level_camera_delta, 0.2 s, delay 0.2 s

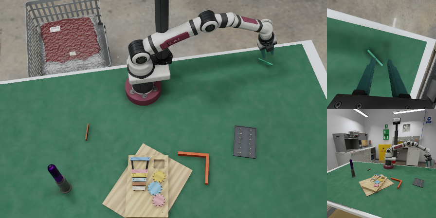R 491 1436 1135, 29 94 17, 92 -32 24, 30. Camera 1504, -1 87 50, 100 1 0

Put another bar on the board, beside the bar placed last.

R503505502514529511500
